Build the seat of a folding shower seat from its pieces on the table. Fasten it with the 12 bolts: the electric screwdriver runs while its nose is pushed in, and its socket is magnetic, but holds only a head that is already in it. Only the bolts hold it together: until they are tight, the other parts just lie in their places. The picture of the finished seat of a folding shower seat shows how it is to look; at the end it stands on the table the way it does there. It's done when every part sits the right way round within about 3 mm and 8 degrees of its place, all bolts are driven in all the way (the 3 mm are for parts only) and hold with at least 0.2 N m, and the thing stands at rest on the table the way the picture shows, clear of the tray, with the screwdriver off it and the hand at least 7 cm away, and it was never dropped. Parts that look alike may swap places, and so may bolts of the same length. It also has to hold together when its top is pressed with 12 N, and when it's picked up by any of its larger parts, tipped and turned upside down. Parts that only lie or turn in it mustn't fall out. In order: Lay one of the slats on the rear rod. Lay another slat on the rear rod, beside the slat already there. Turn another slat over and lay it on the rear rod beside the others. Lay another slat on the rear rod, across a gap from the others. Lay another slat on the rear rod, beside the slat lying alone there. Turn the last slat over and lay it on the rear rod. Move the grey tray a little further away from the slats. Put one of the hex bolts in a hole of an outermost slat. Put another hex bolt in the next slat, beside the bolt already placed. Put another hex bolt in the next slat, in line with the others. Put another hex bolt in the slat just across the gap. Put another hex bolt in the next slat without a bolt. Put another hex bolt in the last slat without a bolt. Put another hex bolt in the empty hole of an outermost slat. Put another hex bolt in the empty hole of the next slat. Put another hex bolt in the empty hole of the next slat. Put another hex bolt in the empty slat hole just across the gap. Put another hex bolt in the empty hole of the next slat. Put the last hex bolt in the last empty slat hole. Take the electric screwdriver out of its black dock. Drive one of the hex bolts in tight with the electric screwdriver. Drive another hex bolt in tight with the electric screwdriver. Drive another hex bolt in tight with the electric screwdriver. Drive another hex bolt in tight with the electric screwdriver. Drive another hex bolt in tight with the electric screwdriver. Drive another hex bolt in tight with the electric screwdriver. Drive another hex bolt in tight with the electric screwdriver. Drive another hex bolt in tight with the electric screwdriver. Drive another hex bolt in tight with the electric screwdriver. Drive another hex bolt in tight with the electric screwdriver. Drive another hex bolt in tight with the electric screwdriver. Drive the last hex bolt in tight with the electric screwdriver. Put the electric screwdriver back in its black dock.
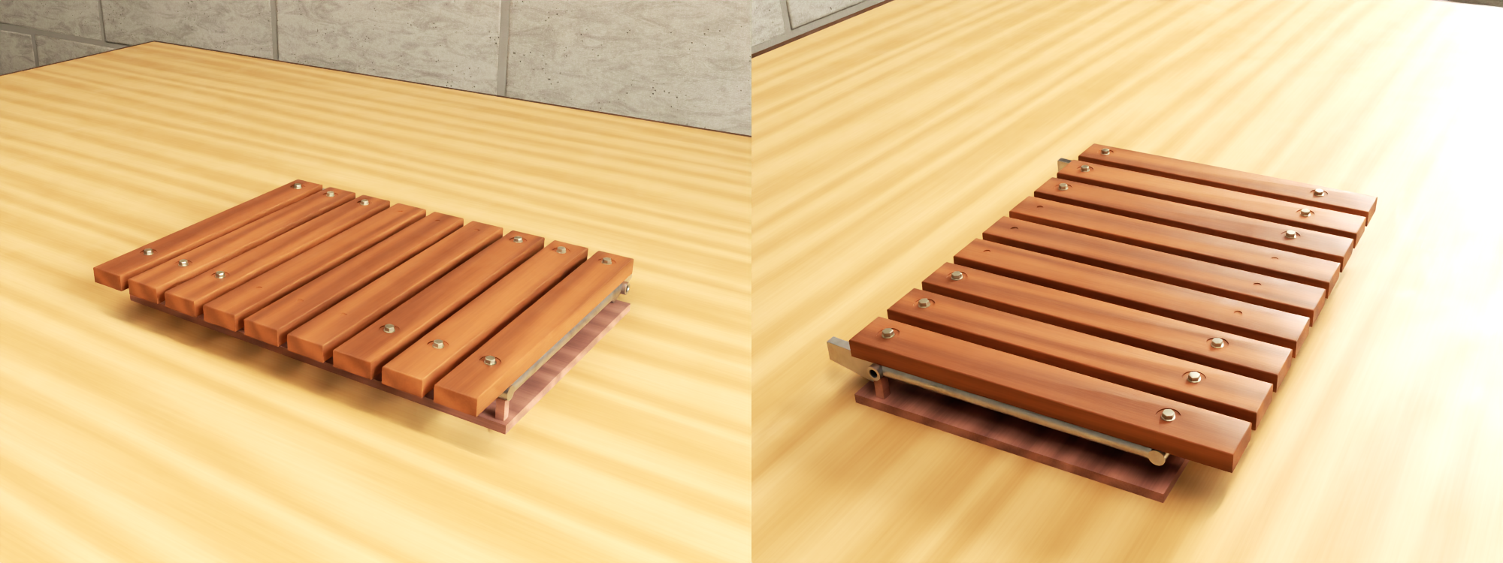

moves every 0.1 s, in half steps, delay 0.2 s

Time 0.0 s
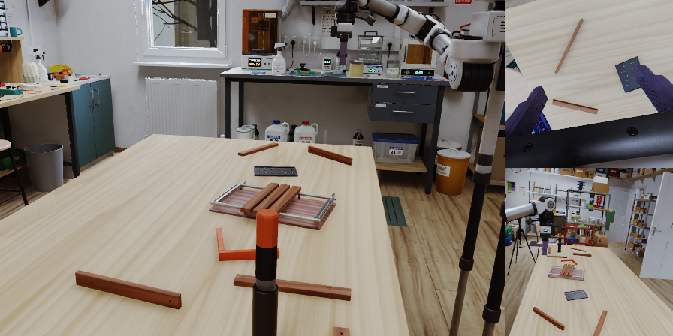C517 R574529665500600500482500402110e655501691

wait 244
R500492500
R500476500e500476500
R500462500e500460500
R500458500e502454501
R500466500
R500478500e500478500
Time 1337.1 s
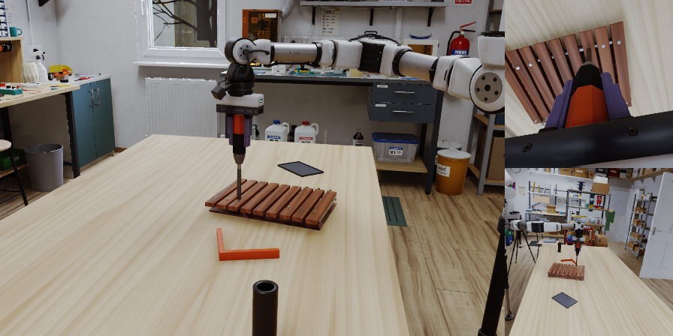C517 R489572541500600500407500538030e577516565

hold
hold
hold
hold
R502498501
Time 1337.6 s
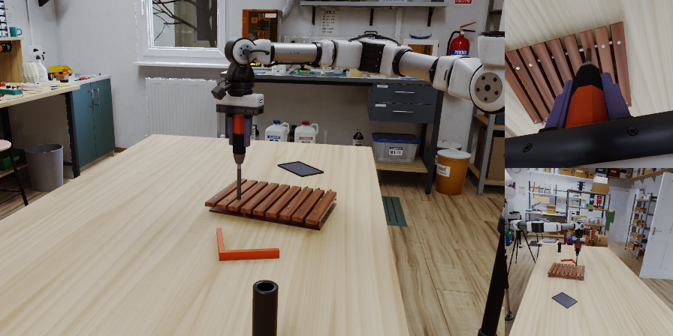C517 R489572541500600500407500538030e577516565

R502498504
hold
R499498502
hold
R500498497
R501498496
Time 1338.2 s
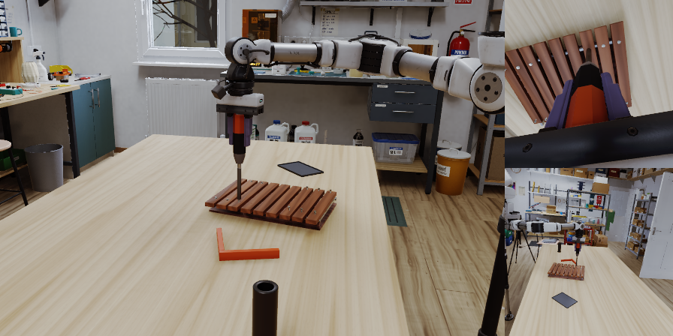C517 R489572541500600499407500538030e577516565

R504498495
R506498499
hold
R500500503
hold
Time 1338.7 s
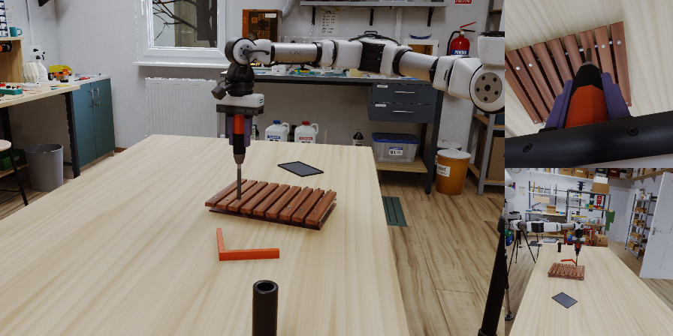C517 R490572541499600500407499538030e577516566

hold
R501498498
hold
R502498497
hold
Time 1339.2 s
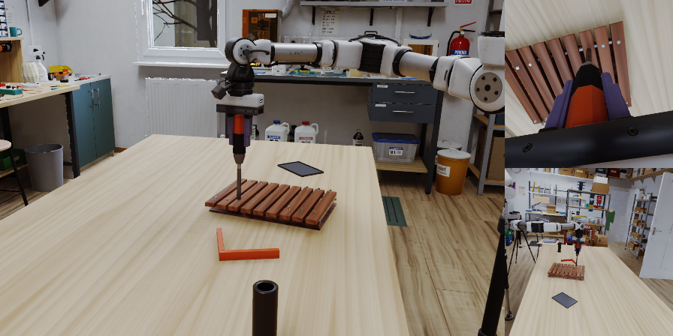C517 R489572541500600500407500538030e577516566

hold
R502500501
hold
R501500498
hold
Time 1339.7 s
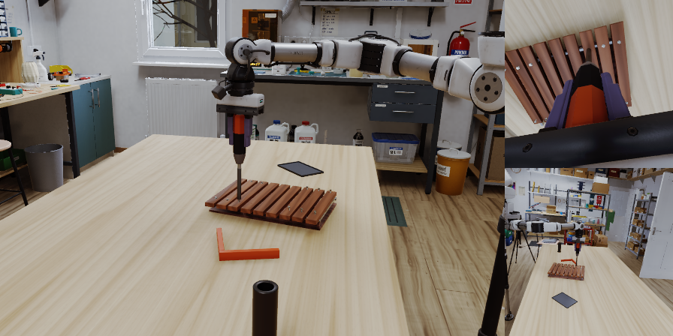C517 R489572541500600500407500538030e577516566

hold
hold
hold
hold
hold
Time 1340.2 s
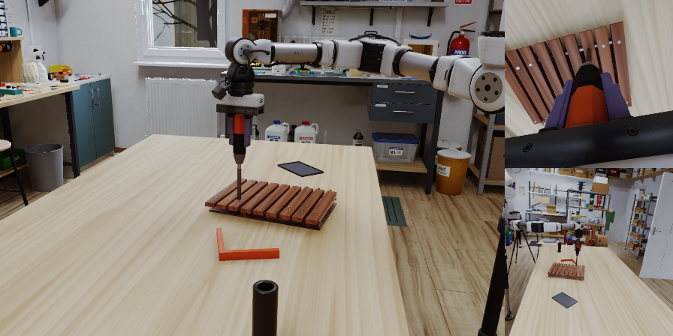C517 R489572541500600500407500538030e577516566

hold
hold
hold
hold
hold
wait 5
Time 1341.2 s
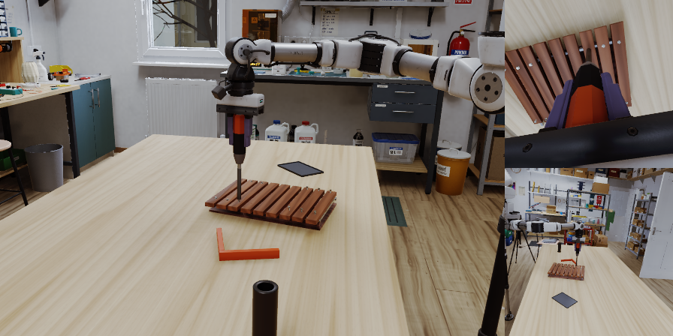C517 R489572541500600500407500538030e577516566

hold
hold
hold
hold
hold
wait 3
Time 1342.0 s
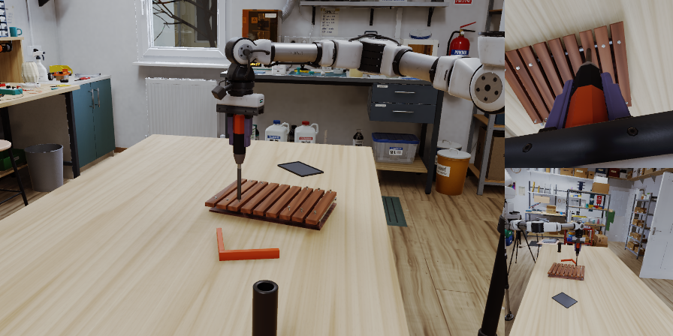C517 R489572541500600500407500538030e577516566

hold
hold
hold
hold
hold
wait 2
